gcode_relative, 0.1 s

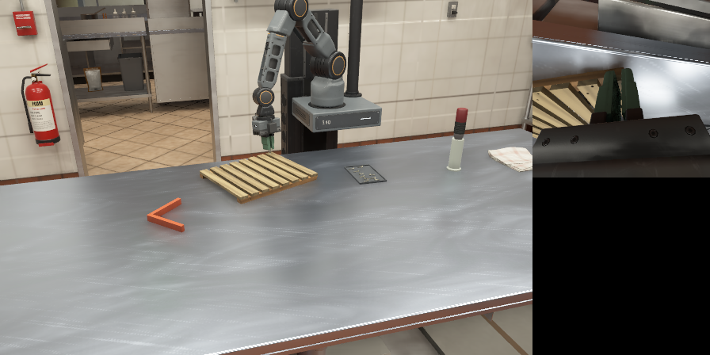R 249 -309 45, 15 4 -99, -36 93 -1, 6. Base. Camera 1879 -715 638, -89 22 -40, 24 97 -2

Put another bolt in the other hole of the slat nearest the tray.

G91 G1 X-0.5 Y-0.1 Z-0.1 A0.4 B-2.3 C0.0 S0.1
